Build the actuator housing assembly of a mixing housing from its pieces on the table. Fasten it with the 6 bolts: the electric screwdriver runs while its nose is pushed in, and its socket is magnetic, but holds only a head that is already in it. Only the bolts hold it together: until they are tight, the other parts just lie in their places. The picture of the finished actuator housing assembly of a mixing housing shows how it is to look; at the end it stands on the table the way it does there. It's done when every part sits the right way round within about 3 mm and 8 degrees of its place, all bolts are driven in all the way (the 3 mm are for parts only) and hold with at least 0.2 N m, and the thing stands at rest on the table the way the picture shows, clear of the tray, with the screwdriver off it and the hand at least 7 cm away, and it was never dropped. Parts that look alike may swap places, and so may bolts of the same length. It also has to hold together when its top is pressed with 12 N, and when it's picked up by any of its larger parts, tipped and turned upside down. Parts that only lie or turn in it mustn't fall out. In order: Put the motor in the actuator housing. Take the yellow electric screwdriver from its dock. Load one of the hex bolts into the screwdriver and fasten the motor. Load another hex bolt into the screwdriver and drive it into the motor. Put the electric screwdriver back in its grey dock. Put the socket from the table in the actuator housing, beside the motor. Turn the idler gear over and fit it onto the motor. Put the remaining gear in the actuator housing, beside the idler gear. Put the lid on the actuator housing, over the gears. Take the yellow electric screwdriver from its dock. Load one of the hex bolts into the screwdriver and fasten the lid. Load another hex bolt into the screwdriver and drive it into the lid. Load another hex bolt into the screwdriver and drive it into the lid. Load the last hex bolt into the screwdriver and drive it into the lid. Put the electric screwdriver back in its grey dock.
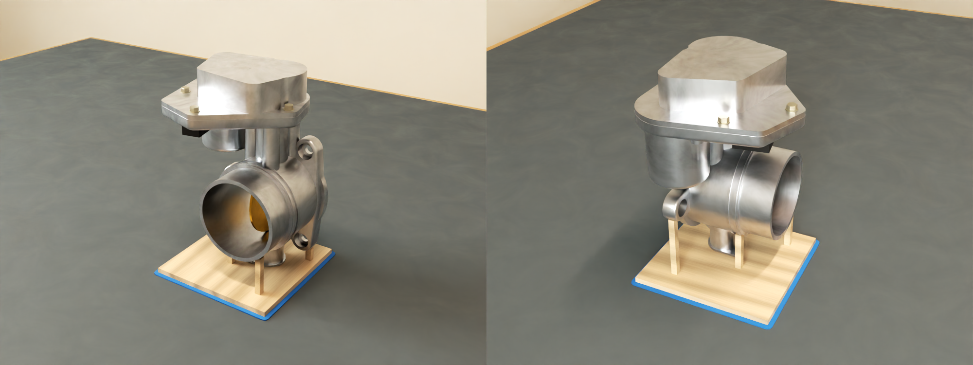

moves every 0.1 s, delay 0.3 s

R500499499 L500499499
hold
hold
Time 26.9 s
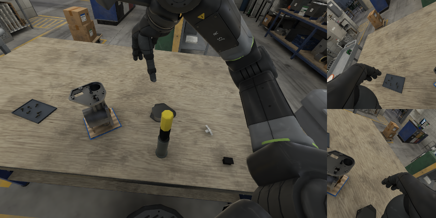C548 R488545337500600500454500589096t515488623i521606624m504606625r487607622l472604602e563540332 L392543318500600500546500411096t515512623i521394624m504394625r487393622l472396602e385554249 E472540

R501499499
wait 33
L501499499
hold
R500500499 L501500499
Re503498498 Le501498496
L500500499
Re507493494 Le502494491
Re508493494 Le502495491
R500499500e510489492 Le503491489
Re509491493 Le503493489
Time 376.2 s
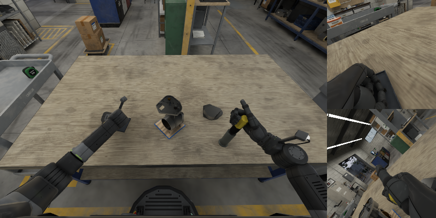C551 R561601327403500525525499597000t565595580i522549576m505548577r488548577l470553578e608603215 L425658363504592538597506476000t519460605i519446607m506455563r489457556l478458551e407612271 E500550

R499465500r500499497 L499479499t500496498
R499460500e526470505 L500471500499501500500
R499456500 L502468500494504497500
R499457501i500499496l500499499 L505471500487508493500
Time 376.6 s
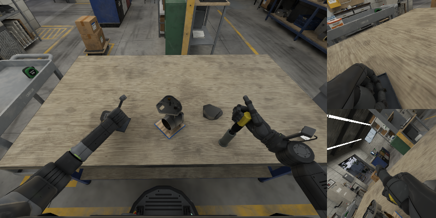C551 R561594327403500526526500597000t565595580i522548576m505548577r488548577l470553578e611600215 L425654363504592538597506476000t519460605i519446607m506455563r489457556l478458551e407611272 E500550

R495459502500499499500 L509479500481513489500e492485517
R488461502500497499500 L511484500479516486500
R477467503500495500500 L511488500479517484500
R465476504500492500500m500500496l501499499 L511490499480518482500
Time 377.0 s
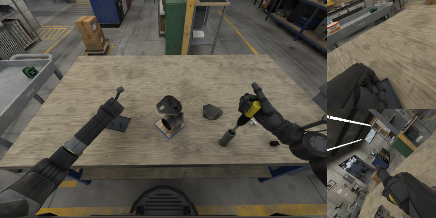C551 R561579328403500526526500597000t565595580i522548576m505548577r488547577l470552577e620589217 L426643363511595528595497469000t518460605i519446607m506455563r489457556l478458551e404609274 E500550

R459483505500491500500 L510491500483518482500
R459486506499490499500 L510492500486517482500
R463488506499492499500m500500496l500499499 L509494499489516482500
R467488506500492499500 L509494498491514482500
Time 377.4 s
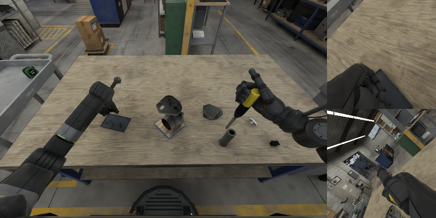C551 R549567328401500516516500599000t565595580i522548576m505547576r488547577l471551577e629575229 L433638361537592492580464451000t518460605i519446607m506455563r489457556l478458551e403602282 E500550

R468488505500493499500 L508494498493513483500
R469488504500493499500e498492534 L508493498494512483500
R469489504500493499500l500499499 L509494498496512482500
R468489503500493499500 L509494497497512482500
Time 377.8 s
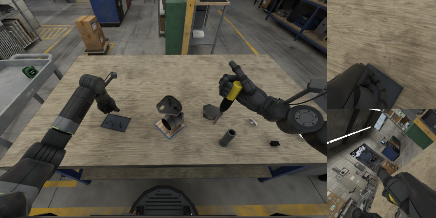C551 R536562330400500505505501600000t565595580i522548576m505547576r488547577l471551577e632569244 L437636360554579472558441444000t518460605i519446607m506455563r489457556l478458551e403600285 E500550

R466489504500492498500e492497538 L510495497498512480500
R461487505500491498500 L511494496499512477500
R458487507500490499500r500499497 L513493496501512473500
R457484508500490499500 L514492495504511471500
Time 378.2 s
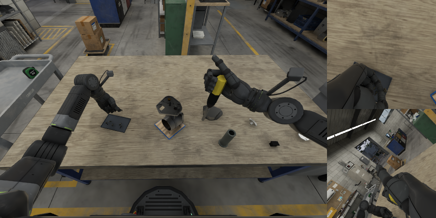C551 R523559332400500495495501600000t565595580i522548576m505547576r488547577l471551577e629568257 L442634359566563458532427440000t518460605i519446607m506455563r489457556l478458551e405599287 E500550

R457484507500490499500m500500496 L515491495506509470500
R456484506500490499500 L514491494508507471500
R455485505500490499500 L515491493510504471500
R454485505500490499500 L516491493512501471500
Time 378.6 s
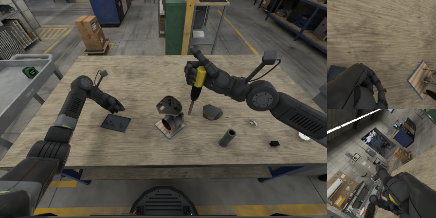C551 R507554334402501481481501598000t565595580i522548576m505547576r488546577l471551577e620573275 L448630357578537449494424435000t518460605i519446607m506455563r489457556l478458551e408601287 E500550

R455486505500490499500l500499499 L516491493513498472500
R454485506500490499500 L517491493515495473500
R455485506500490499500e458498535 L517490492516492474500
R456485506501490499500m500500496 L517490491516489476500
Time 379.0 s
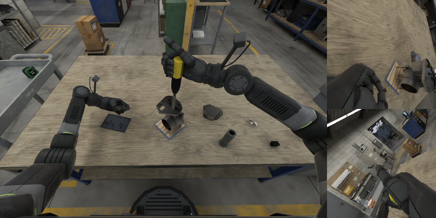C551 R490549336405501468468502595000t565595580i522548576m505547576r488546577l471550577e606576291 L454626355586514451466443425000t518460605i519446607m506455563r489457556l478458551e413607282 E500550

R457486506501490499500 L517489491516486478500
R457485506500490500500 L518490490516483479500e526526462
R459486505500491500500 L517491490515481481500e521523459
R463487504500493500500 L516491490512480484500e516519459
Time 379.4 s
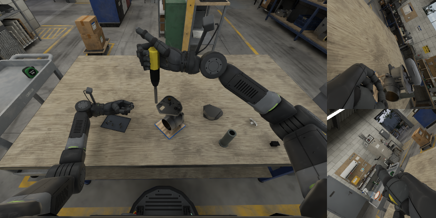C551 R472544338411501455455502589000t565595580i522548576m505547576r488546576l470550577e589576304 L461621352593494463463473411000t518460605i519446607m506455563r489457556l478458551e421617271 E500550

R470489503500494499500 L513492491510482488500i501504499e513513464
R479492502500496499500 L511494493507486491500e509508473
R488495502500497499500 L508496496505491494500
R495497501 L505497498e502502492
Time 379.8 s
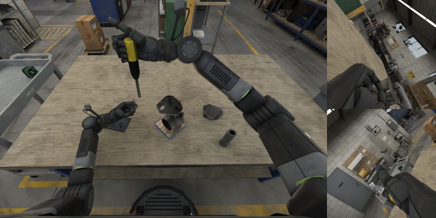C551 R458539340417501445445502583000t565595580i522547576m505547576r488546576l470550577e572574311 L467617350596478485484496401000t518460605i519446607m506455563r489457556l478458551e428624256 E500550

hold
hold
L501499499500500500500
hold
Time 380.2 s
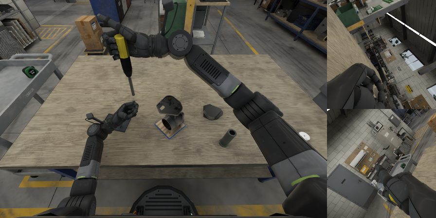C551 R454538341418501442442503582000t565595580i522547576m505547576r488546576l470550577e568573312 L469616349596474492492501400000t518460605i520447607m506455563r489457556l478458551e430626252 E500550

R501498499502500499500 L501499499t501495497
hold
R501498499501500500500
hold
hold
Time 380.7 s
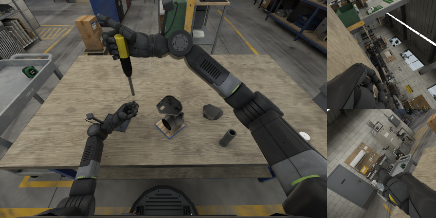C551 R454538341418502443443502582000t565595580i522547576m505547576r488546576l470550577e568573312 L469616349596474492492500400000t518460605i520447607m506455563r489457556l478458551e430626252 E500550

hold
hold
hold
hold
hold
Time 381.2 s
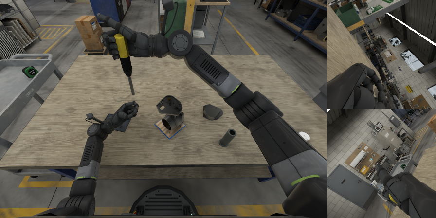C551 R454538341418501443443502582000t565595580i522547576m505547576r488546576l470550577e568573312 L469616349596474492492500400000t518460605i520447607m506455563r489457556l478458551e430626252 E500550

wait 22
L501498499500499500500
L500493499500496500500
L500487499500492500500e498502487
L500479500501487500500e494502480
L500475500501484501500e492501476
L499472500501482500500e492501476
L499472499501482500500e490500478
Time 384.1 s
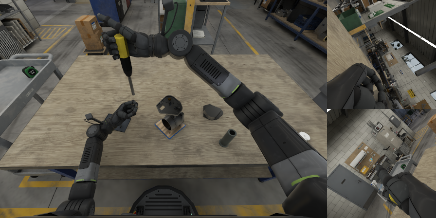C551 R454538341418501443443502582000t565595580i522547576m505547576r488546576l470550577e568573312 L469612350597474501501501400000t518460605i520447607m506455563r489457556l478458551e429626247 E500550

R501499499 L500477498500485500500
L500483498500489500500e492499489
L500491498t502495497
L500495499
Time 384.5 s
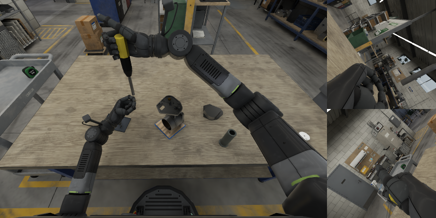C551 R454538341418501443443502582000t565595580i522547576m505547576r488546576l470550577e568573312 L468603351594474520522502402000t518460605i520447607m506455563r489457556l478458551e426626241 E500550

hold
hold
L501499499501499500500
hold
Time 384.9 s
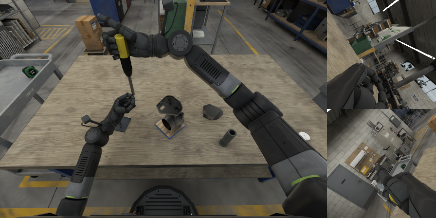C551 R454538341418501443443502582000t565595580i522547576m505547576r488546576l470550577e568573312 L468600351593474527528501404000t519460605i520447607m506455563r489457556l478458551e424626238 E500550

hold
hold
hold
hold
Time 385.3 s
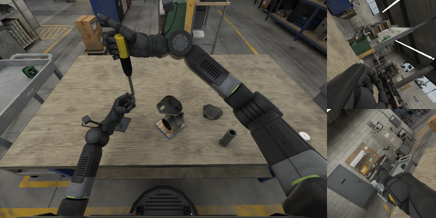C551 R454538341418501443443502582000t565595580i522547576m505547576r488546576l470550577e568573312 L468600351592474528529502404000t519460605i520447607m506455563r489457556l478458551e425626238 E500550

Li500503499
hold
hold
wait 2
Lt500495497
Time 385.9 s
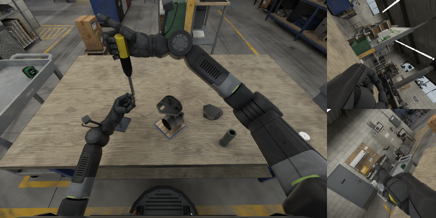C551 R454538341418501443443502582000t565595580i522547576m505547576r488546576l470550577e568573312 L468600351592474528529502404000t519460606i519447607m506455563r489457556l478458551e425626238 E500550

hold
hold
hold
hold
hold
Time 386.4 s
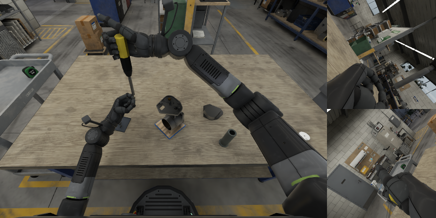C551 R454538341418501443443502582000t565595580i522547576m505547576r488546576l470550577e568573312 L468600351592474528529502404000t519460606i519447607m506455563r489457556l478458551e425626238 E500550

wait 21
L501495499501501499500
L500490499502501499500
L500487499503500499500
L501488498
L502491498
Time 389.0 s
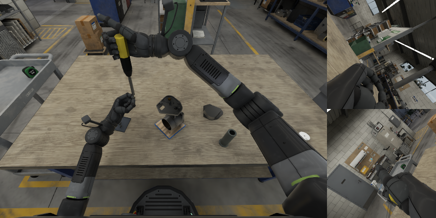C551 R454538341418501443443502582000t565595580i522547576m505547576r488546576l470550577e568573312 L468599351592473527529503404000t519460606i519447607m506455563r489457556l478458551e425626238 E500550

hold
hold
hold
hold
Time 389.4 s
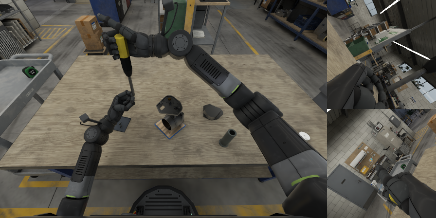C551 R454538341418501443443502582000t565595580i522547576m505547576r488546576l470550577e568573312 L468596351592472527529504404000t519460606i519447607m506455563r489457556l478458551e424626239 E500550

hold
L501498499
L501496499
hold
hold
L501497498
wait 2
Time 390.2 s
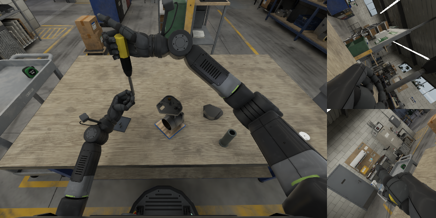C551 R454538341418501443443502582000t565595580i522547576m505547576r488546576l470550576e568573312 L468595351592472527529504404000t519460606i519447607m506455563r489457556l478458551e424626239 E500550

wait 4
L501499499
L501500499
hold
hold
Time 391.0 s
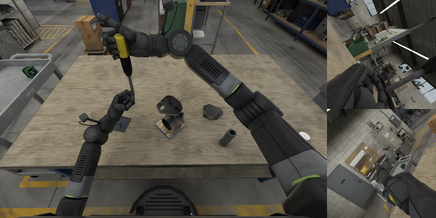C551 R454538341418501443443502582000t565595580i522547576m505547576r488546576l470550577e568573312 L468595351592472527529504404000t518460605i519446608m506455563r489457556l478458551e424626239 E500550

hold
hold
hold
hold
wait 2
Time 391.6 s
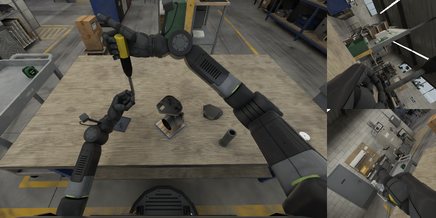C551 R454538341418501443443502582000t565595580i522547576m505547576r488546576l470550576e568573312 L468595351592472527529504404000t518460605i519447608m506455563r489457556l478458551e424626239 E500550

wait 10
L500500499
L500503499
L501508499
L501511499501500500500e507501499
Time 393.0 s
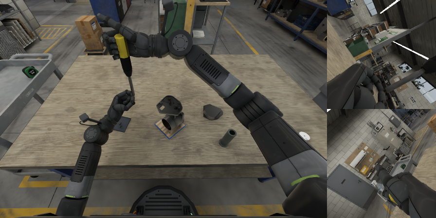C551 R454538341418501443443502582000t565595580i522547576m505547576r488546576l470550576e568573312 L468595351592472527529504404000t518460606i519447608m506455563r489457556l478458551e424626239 E500550

L501511499501500499500
L501507499
hold
hold
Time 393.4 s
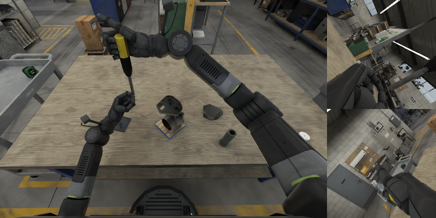C551 R454538341418501443443502582000t565595580i522547576m505547576r488546576l470550576e568573312 L468598351592472527529504404000t518460606i519447608m506455563r489457556l478458551e426626238 E500550

hold
hold
hold
hold
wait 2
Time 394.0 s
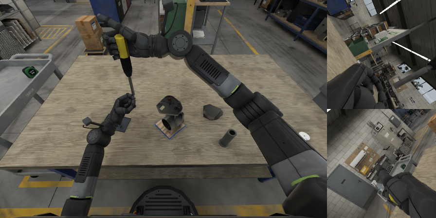C551 R454538341418501443443502582000t565595580i522547576m505547576r488546576l470550576e568573312 L468600351592471526529505404000t518460606i519447608m506455563r489457556l478458551e428627238 E500550

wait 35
L501497499500499501500
L501494498500497501500
L500492498500496502500
L500490497499495502500t502495497e487497496
L500490498
L500491498500498501500
L500493499
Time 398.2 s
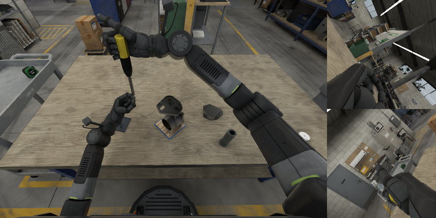C551 R454538341418501443443502582000t565595580i522547576m505547576r488546576l470550576e568573312 L468599351591473530532505406000t518460606i519447608m506455563r489457556l478458551e425626237 E500550

hold
hold
hold
hold
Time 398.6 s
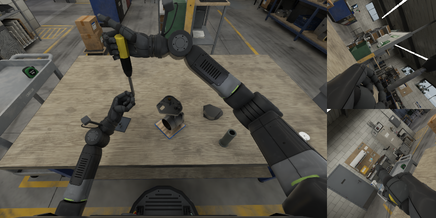C551 R454538341418501443443502582000t565595580i522547576m505547576r488546576l470550576e568574312 L468596351591474532535505406000t519460606i519447607m506455563r489457556l478458551e422626237 E500550

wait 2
L501497499
L501496499
L501496499
hold
Lt500495497
